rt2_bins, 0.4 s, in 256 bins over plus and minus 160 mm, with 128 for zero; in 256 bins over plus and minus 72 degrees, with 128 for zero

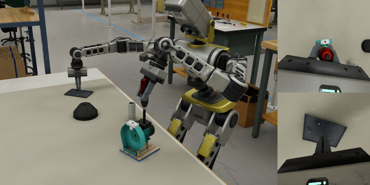R 372 -603 45, -1 0 -100, -86 51 0, 3. L 525 117 262, 48 -12 -87, -26 -97 -1, 30. Base. Camera 1278 920 724, -62 -68 -38, -74 67 1

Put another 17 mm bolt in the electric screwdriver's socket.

0 128 128 128 128 128 128 242 128 128 124 128 128 128 255 128 128 128
